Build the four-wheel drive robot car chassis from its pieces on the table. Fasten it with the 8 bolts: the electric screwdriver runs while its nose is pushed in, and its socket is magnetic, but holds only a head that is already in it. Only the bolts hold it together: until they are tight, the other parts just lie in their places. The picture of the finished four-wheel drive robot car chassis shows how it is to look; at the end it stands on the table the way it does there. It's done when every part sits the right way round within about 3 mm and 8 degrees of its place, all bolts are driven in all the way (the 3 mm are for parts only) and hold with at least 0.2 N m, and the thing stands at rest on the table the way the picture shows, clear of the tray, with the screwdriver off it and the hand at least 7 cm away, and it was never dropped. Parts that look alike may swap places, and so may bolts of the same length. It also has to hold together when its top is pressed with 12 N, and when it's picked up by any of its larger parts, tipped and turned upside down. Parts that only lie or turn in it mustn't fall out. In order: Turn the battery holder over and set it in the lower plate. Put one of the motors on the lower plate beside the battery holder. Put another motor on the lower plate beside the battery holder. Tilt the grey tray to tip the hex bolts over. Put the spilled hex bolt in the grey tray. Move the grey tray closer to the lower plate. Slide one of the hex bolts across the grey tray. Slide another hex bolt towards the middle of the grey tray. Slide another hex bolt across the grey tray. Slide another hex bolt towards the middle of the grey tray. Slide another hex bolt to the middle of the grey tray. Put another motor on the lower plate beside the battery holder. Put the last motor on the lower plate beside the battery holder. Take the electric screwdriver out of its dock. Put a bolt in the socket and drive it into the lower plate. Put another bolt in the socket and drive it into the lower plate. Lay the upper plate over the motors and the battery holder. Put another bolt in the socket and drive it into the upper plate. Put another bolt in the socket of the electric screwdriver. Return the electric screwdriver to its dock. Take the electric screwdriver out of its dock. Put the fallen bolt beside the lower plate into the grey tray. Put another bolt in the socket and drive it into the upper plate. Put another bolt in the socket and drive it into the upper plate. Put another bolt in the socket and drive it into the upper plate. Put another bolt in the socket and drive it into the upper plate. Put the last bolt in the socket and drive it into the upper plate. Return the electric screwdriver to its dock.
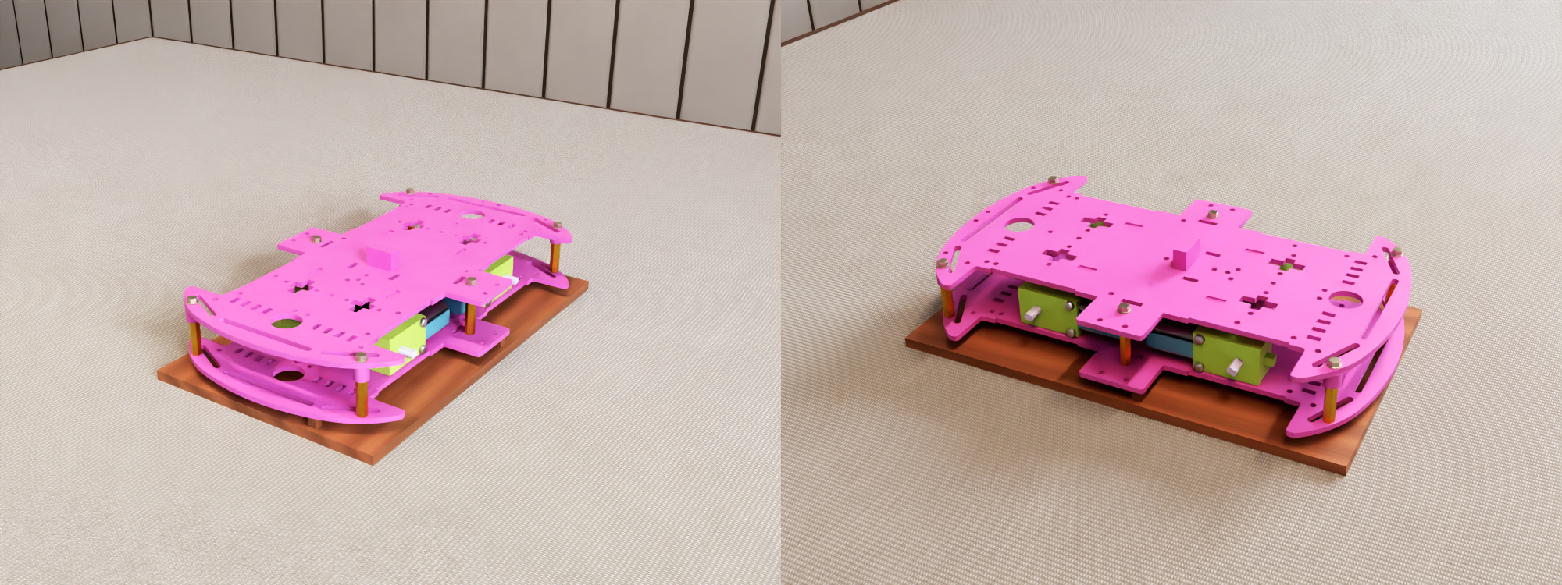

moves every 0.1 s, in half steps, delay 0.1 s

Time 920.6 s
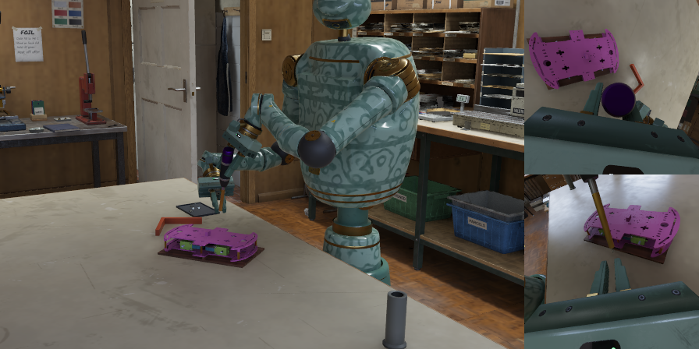C513 R471637718519550416403499477012e521609804 L476603697449586499441465573031e537573633

R501494437504498501500 L514488445486538504500
R499492425504498501495 L516484431482548503500
R497494417506500501500e480508434 L517482429480550503500
R499496415506500501500 L519482428481550505500
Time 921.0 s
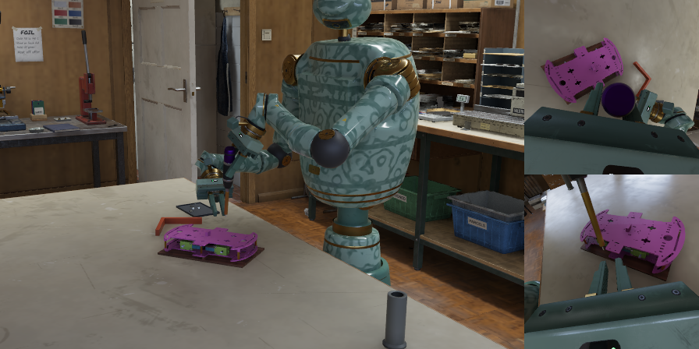C513 R471636702520553418403499476011e516611793 L479600682447585507470474592031e547570620

R500498421504500501500 L519486426479552505500
R500502431504500501500 L517486429479552505500
R499512454 L518484431481550505500
R501520480 L520488430480550503500
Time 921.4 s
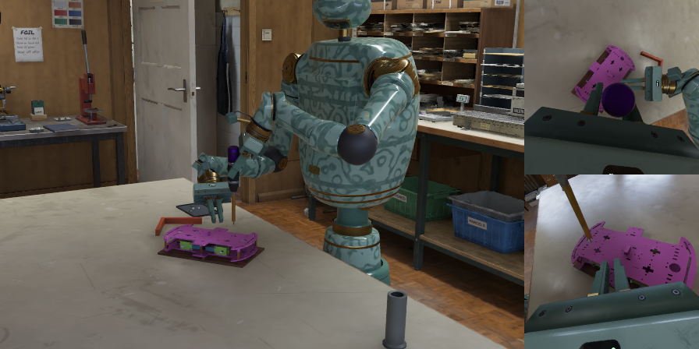C513 R471638687520556420403499475011e513611780 L483597666448584514510489599031e562564608

R501516496 L519502438480544503500
L515512453484534504500
L510522472492520501500
R500500502500500502500 L505528491498508500500
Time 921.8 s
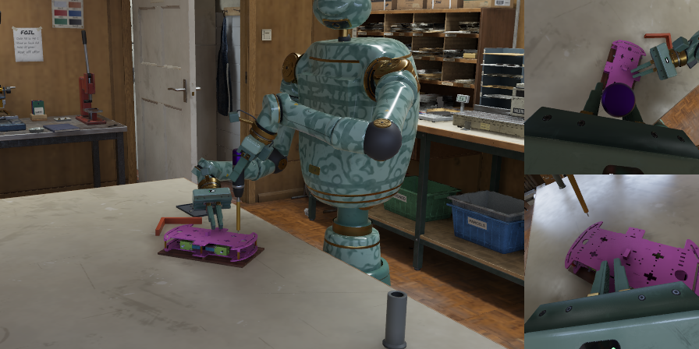C513 R471640686520556420403499475011e513611780 L486599655450585518534500594031e571563605

L502520502
hold
hold
hold
